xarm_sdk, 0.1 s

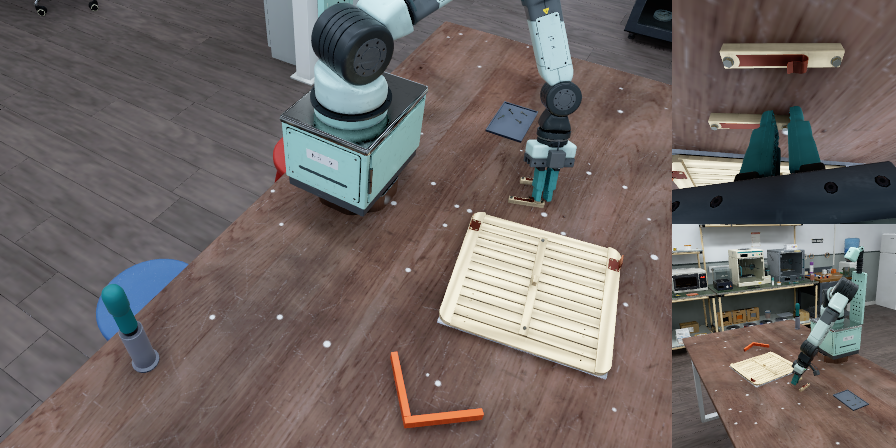R 385 184 22, 19 -33 -92, 82 57 -3, 14. Camera 485 -837 903, -37 57 -73, 84 54 0
arm.set_servo_cartesian([384.9, 183.9, 22.5, -178.0, 22.3, 125.2])
arm.set_gripper_position(128)

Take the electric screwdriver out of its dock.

arm.set_servo_cartesian([384.9, 183.9, 27.5, -178.0, 22.3, 125.2])
